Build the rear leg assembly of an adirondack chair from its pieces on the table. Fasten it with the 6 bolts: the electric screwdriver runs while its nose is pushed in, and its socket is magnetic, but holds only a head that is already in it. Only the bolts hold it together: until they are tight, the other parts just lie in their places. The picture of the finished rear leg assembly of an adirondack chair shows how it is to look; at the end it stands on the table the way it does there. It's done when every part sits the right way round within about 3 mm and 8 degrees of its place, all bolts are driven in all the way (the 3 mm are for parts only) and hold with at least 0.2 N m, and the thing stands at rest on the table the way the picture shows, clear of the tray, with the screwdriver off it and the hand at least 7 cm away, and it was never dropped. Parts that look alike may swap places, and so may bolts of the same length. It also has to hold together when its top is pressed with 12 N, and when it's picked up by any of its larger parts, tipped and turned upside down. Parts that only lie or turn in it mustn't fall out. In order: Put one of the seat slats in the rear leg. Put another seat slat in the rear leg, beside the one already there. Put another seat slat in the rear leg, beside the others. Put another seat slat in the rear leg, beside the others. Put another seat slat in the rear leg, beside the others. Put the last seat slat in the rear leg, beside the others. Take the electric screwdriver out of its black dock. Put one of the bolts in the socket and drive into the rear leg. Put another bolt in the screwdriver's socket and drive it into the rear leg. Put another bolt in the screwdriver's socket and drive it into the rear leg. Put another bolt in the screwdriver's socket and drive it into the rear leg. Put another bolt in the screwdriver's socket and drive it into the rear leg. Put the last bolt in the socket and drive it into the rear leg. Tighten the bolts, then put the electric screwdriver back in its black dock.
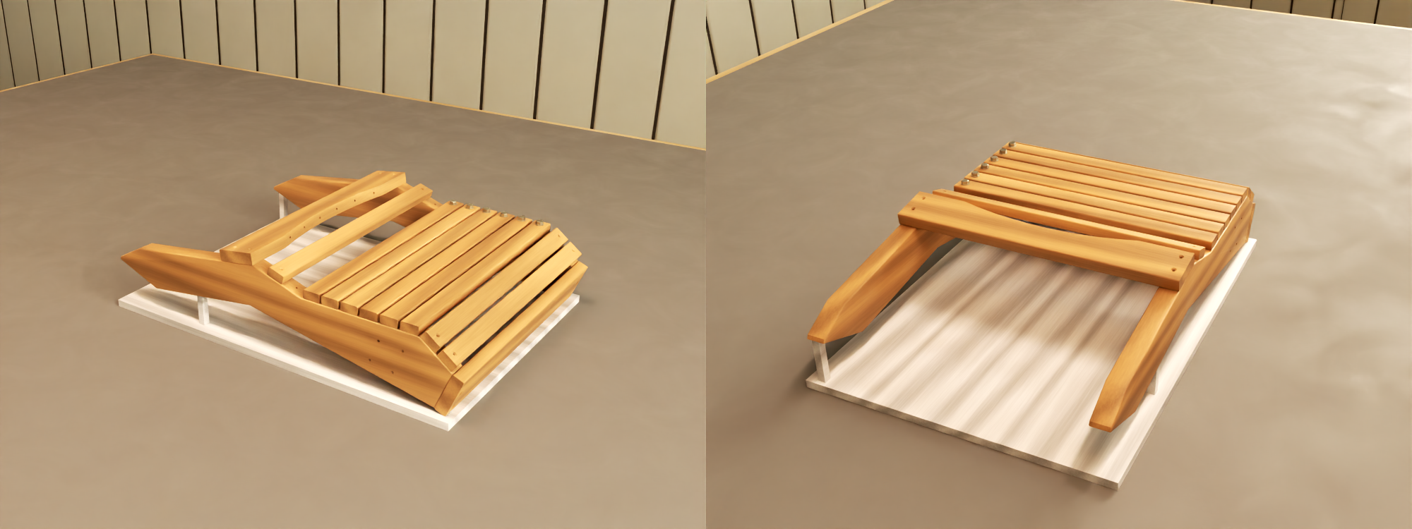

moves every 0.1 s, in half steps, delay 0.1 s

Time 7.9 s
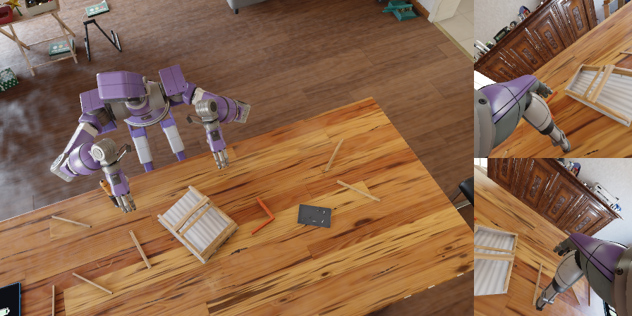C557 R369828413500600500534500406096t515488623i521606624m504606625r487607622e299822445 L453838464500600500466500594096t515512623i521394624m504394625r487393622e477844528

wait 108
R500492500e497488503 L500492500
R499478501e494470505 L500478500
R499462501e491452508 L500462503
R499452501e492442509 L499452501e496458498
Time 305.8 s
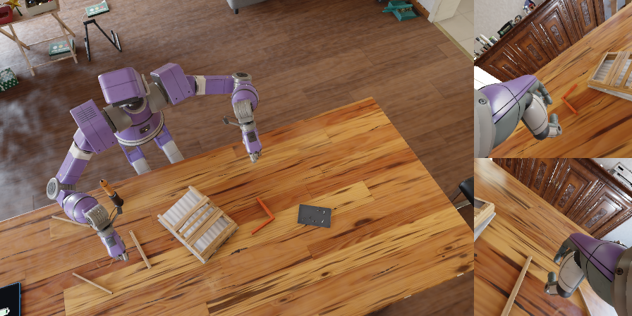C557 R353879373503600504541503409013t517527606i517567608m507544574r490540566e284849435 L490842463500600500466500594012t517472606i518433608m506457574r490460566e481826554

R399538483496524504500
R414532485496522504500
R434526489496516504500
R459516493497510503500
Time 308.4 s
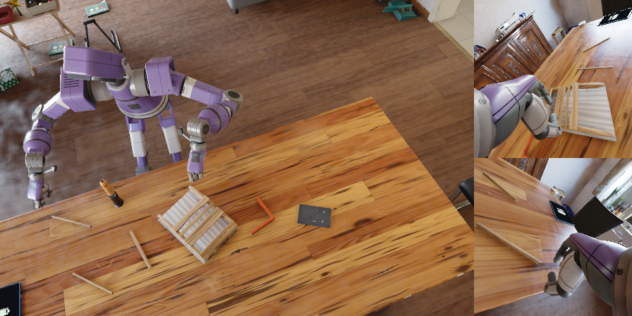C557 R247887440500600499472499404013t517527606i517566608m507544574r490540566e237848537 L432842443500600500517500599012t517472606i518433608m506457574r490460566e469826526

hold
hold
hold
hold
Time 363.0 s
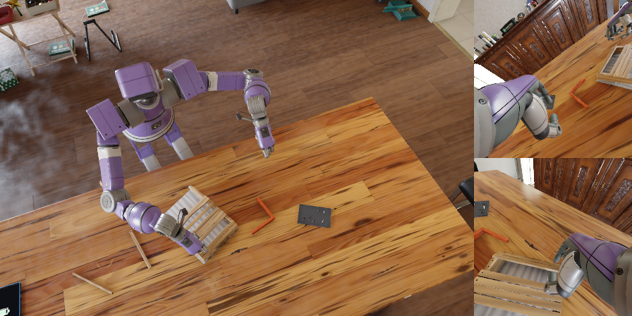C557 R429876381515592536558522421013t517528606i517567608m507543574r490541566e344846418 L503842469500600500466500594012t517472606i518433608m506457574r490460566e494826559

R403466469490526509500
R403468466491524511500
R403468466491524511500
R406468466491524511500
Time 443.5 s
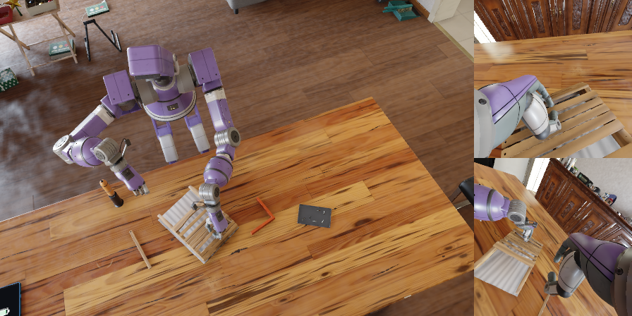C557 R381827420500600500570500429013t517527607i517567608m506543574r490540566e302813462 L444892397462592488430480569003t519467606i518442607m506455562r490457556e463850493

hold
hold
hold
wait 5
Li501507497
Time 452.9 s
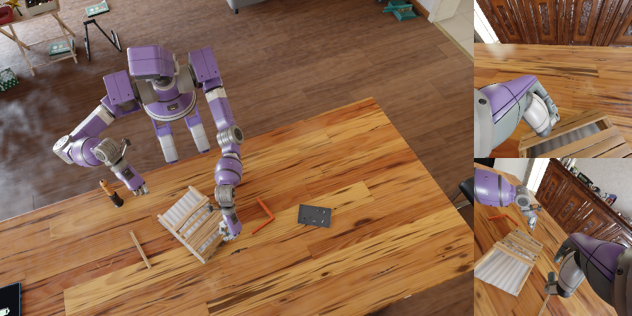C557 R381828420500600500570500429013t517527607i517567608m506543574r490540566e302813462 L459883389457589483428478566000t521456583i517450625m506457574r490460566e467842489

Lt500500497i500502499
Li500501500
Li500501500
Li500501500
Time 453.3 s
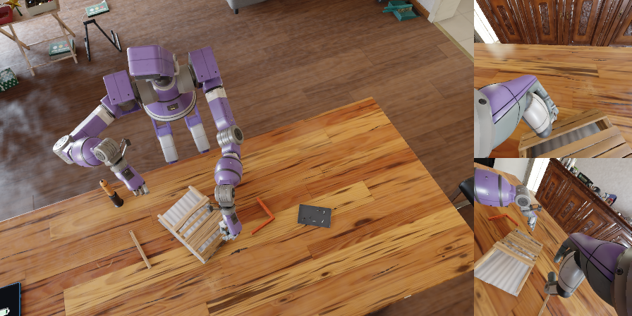C557 R381828420500600500570500429013t517527607i517567608m506543574r490540566e302813462 L459883389457589483428478566000t521456580i517452625m506457574r490460566e467842489

Li500501500
L499500501
L475496511504506496500
L445492525510512491500
L424488535515518487500
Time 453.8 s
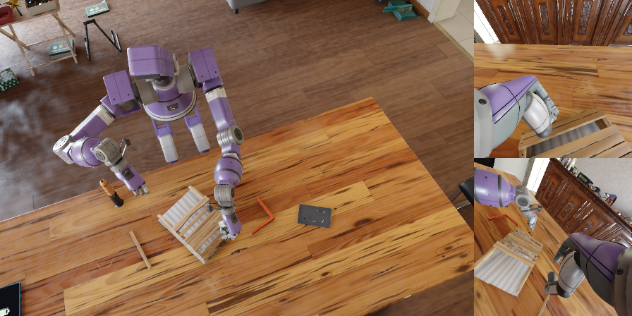C557 R381828420500600500570500429013t517527607i517567608m506543574r490540566e302813462 L456882390458590486429478567000t521456580i517454624m506457574r490460566e466843489

L421486538515520487500
L420486536516520485500
L421488535516520485500
L445492522510514491500
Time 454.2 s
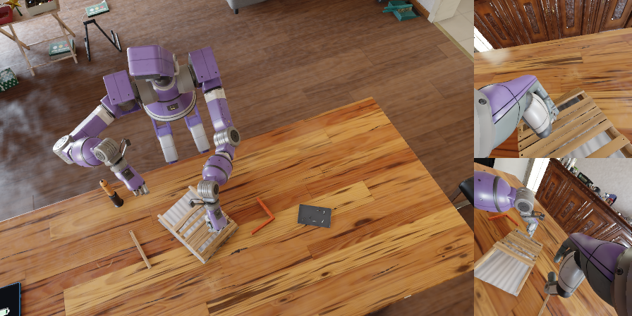C557 R381828420500600500570500429013t517527607i517567608m506543574r490540566e302813462 L440880398466594501437477574000t521456580i517454624m506457574r490460566e461843488

L477496510504506496500
hold
hold
hold
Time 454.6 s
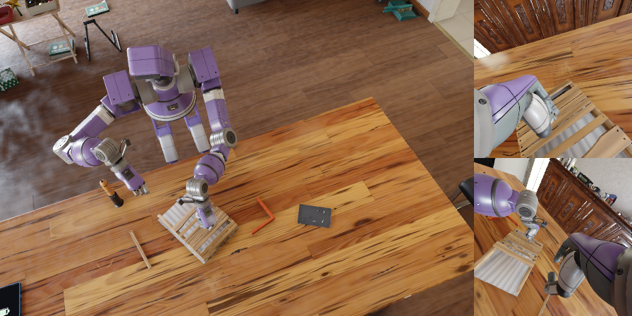C557 R381827420500600500570500429013t517527607i517567608m506543574r490540566e302813462 L435879401470595505439476576000t521456580i517454624m506457574r490460566e460843488

hold
B505495500
B514487500
B523478500
L496506493 B530472500
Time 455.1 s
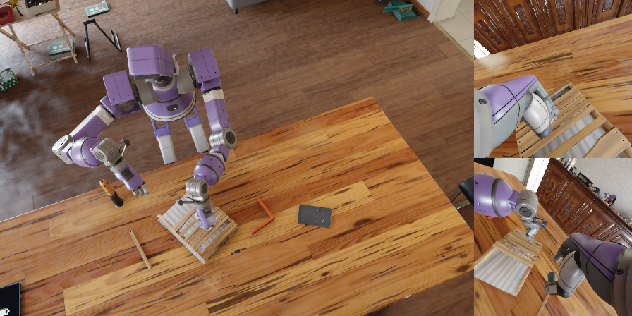C557 R380827419500600500570500429013t517527607i517567608m506543574r490540566e300813459 L434879399469595505439477576000t521456580i517454624m506457574r490460566e458843485

B533470500
B532471500
B527475500
B519482500
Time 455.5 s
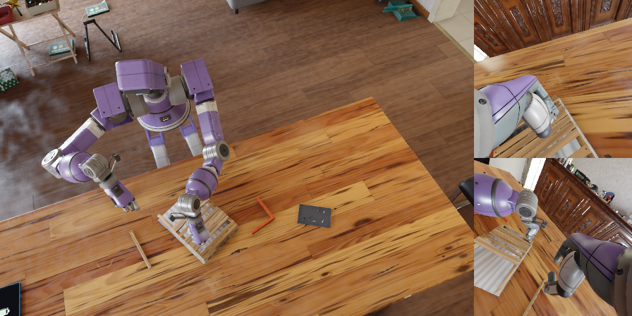C557 R372828399500600500570500429013t517527607i517567608m506543574r490540566e292813440 L426880380469595505439476576000t521456580i517454624m506457574r490460566e450843465

B509491500
hold
hold
hold
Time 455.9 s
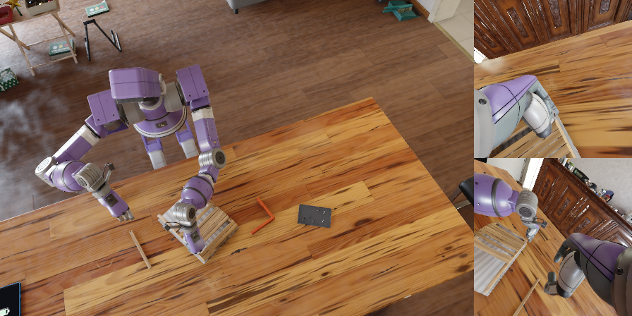C557 R369828395500600500570500429013t517527607i517567608m506543574r490540566e291813437 L424880375469595505439476576000t521456580i517454624m506457574r490460566e449843462

hold
hold
hold
hold
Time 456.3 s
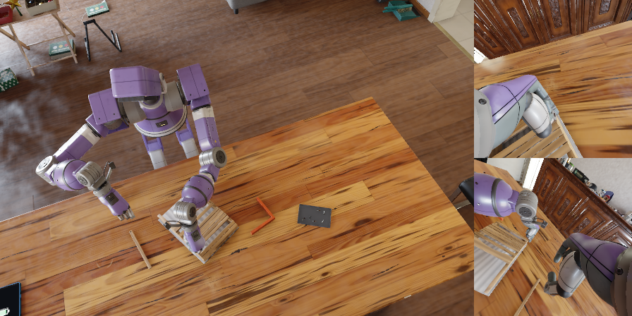C557 R370828395500600500570500429013t517527607i517567608m506543574r490540566e291813437 L424880376469595505439476576000t521456580i517454624m506457574r490460566e449843463

hold
hold
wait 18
L500506500
L500514500
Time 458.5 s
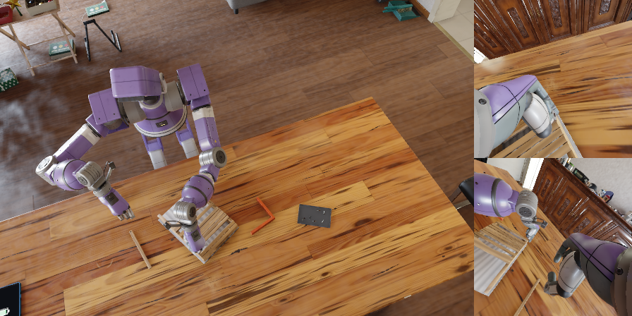C557 R370828395500600500570500429013t517527607i517567608m506543574r490540566e291813437 L424880376469595505439476576000t521456580i517454624m506457574r490460566e449843463

L501524499
L501530499
L503532500
L501532501
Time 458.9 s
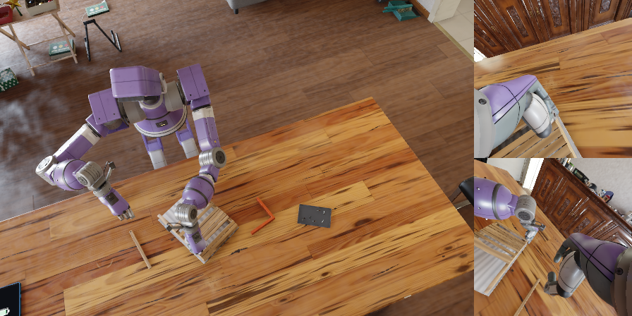C557 R370828395500600500570500429013t517527607i517567608m506543574r490540566e291813437 L424885375469595505439476576000t521456580i517454624m506457574r490460566e448844463

L501526501
L500520500500502500500
L501516501
L503510503
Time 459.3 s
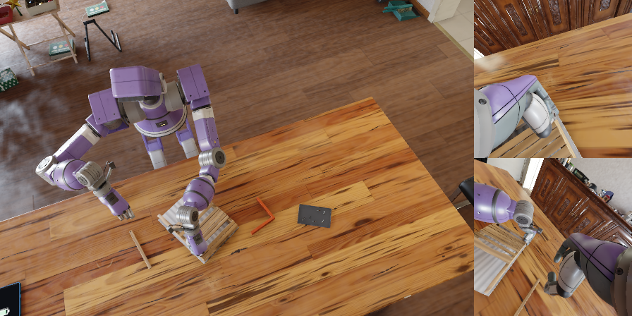C557 R370828395500600500570500429013t517527607i517567608m506543574r490540566e291813437 L425890376469595506440476576000t521456580i517454624m506457574r490460566e448846464

L504504504
L504500504
L504500504
L504500504
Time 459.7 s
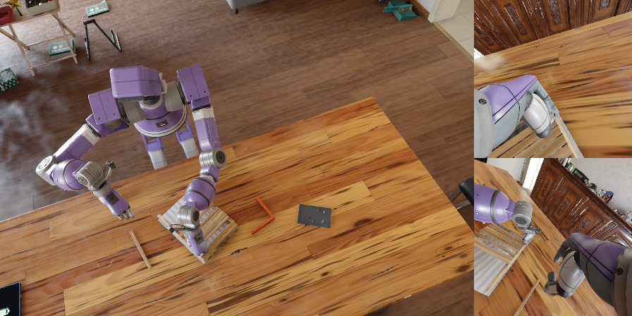C557 R370827395500600500570500429013t517527607i517567608m506543574r490540566e291813437 L425891377469595506440476576000t521456580i517454624m506457574r490460566e448847465

hold
hold
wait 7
L499496499
L497488497
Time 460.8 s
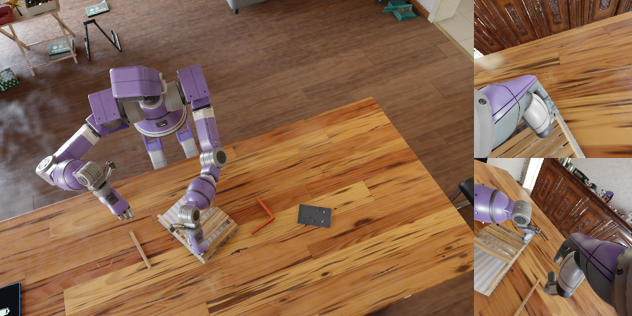C557 R370828395500600500570500429013t517527607i517567608m506543574r490540566e291813437 L426890377469595506440476576000t521456580i517454624m506457574r490460566e449847465

L501482499501498499500
L515480505502498496500
L540482515505496493500
L569484527509492489500
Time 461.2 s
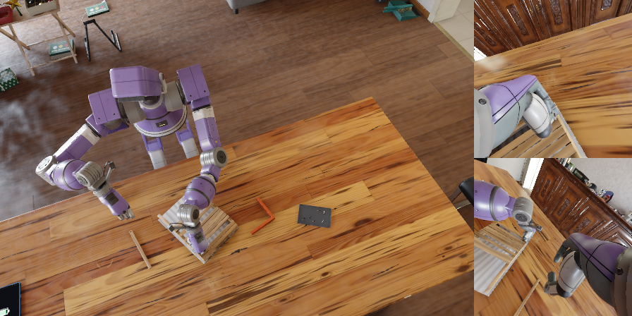C557 R370828395500600500570500429013t517527607i517567608m506543574r490540566e291813437 L428887377471596506438477575000t521456580i517454624m506457574r490460566e449846465

L587482538512490487500
L594482539512490487500e554494516
L587484538512490487500
L573486531511492488500
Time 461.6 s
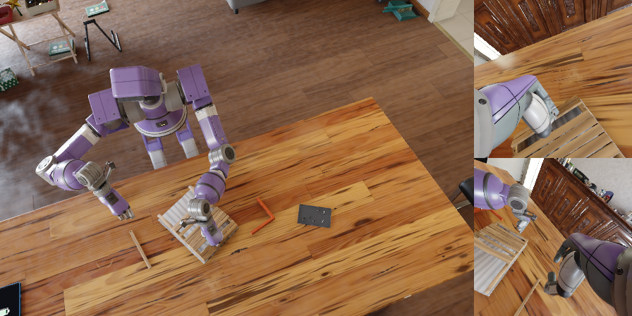C557 R370828395500600500570500429013t517527607i517567608m506543574r490540566e291813437 L446883385479597511431477569000t521456580i517454624m506457574r490460566e458846468

L546490521507494493500
L522496510504498496500
hold
L500500500
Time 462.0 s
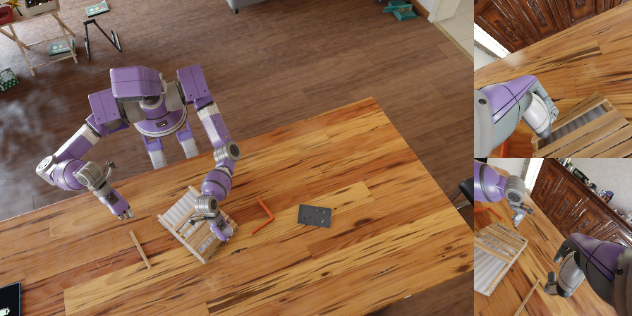C557 R370828395500600500570500429013t517527607i517567608m506543574r490540566e291813437 L454882389483597515428477566000t521456580i517454624m506457574r490460566e464845470

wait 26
Lt500499502i499495501
Lt500501516i498481504
Lt497518538i497465505
Lt494546541i497453501
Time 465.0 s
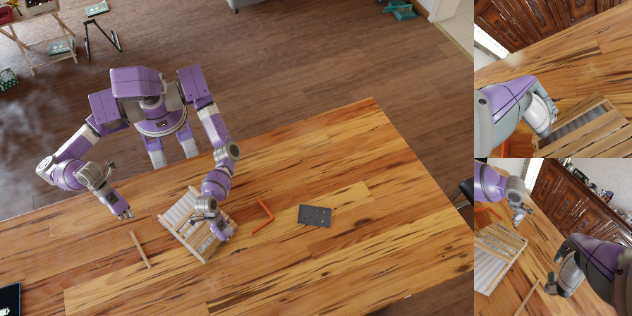C557 R370828395500600500570500429013t517527607i517567608m506543574r490540566e291813437 L454882389484597515428477566000t520457597i516440628m506457574r490460566e464845470

Lt495551527i499458497
Lt497540508i500470495
Lt500519499i501483496
Lt500508498
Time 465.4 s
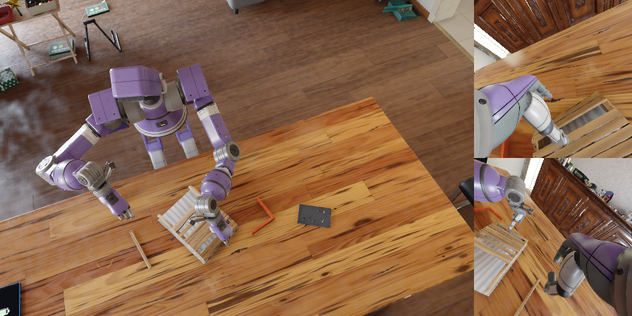C557 R370828395500600500570500429013t517527607i517567608m506543574r490540566e291813437 L454882389484597515428477566064t515508624i515400626m506457574r490460566e464845470

Lt500503499
hold
L495502497496500501500t500491501i500505501
L482504492489498502500t500485502i500511502
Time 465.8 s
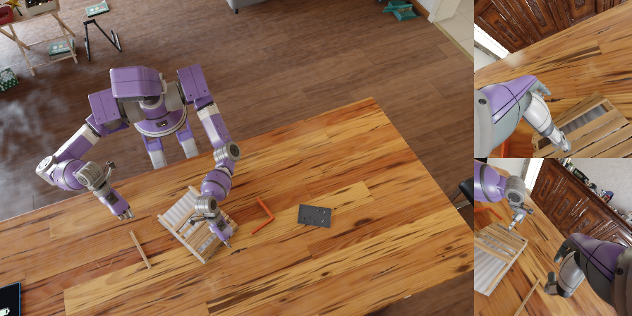C557 R370828395500600500570500429013t517527607i517567608m506543574r490540566e291813437 L454882389483597515428478566071t515512623i515395624m506457574r490460566e464845470

L465508488480498505500t500485499i500511501
L450512483473498506500t500488494i500512496
L440514481466498507500t500488487i500511491
L436516479463496506500t501489484i500512484
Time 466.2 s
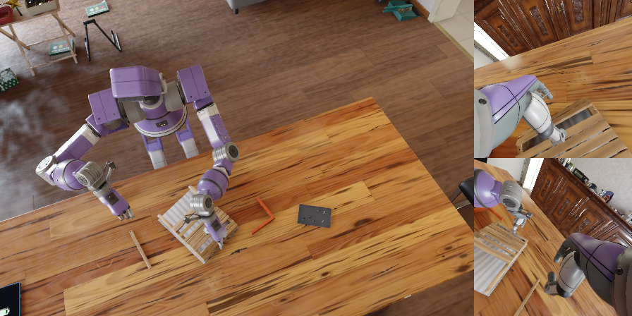C557 R370828395500600500570500429013t517527607i517567608m506543574r490540566e291813437 L446883385480598500428486568045t515494621i515411624m506457574r490460566e462849472

L436516479463496506500t501490488i501511486e480534523
L438516478464496508500t501489493i501511491
L446514481468498507500t500490498i501511497
L455516486476498506500t500495499i500506499
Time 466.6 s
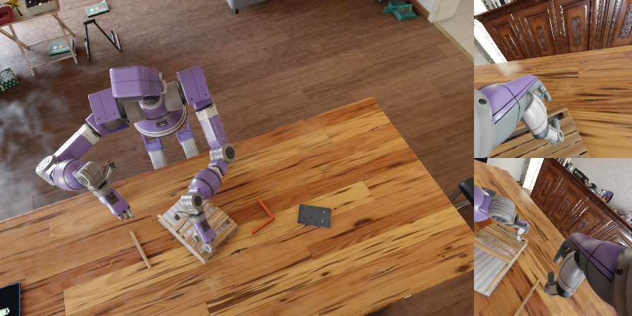C557 R370827395500600500570500429013t517527607i517567608m506543574r490540566e291813437 L433886380476594475426500568024t517480607i516425608m506457574r490460566e458856477

L474514491484500503500i501505500
L489518497493500501500i500504500
L499520499
Lt500497500i500502500
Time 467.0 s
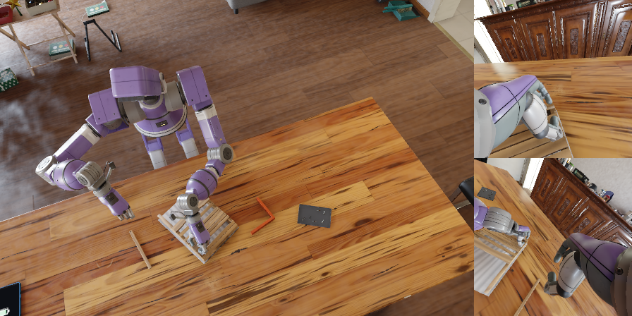C557 R370828395500600500570500429013t517527607i517567608m506543574r490540566e291813437 L428890378475591466426505567017t517477606i517432608m506457574r490460566e454860479

Lt500498500
Lt501497499i501503499r500500499
L501500501t501495498i501507497m500500497r500500497
Lt501499500i500499500m500500501r500500501
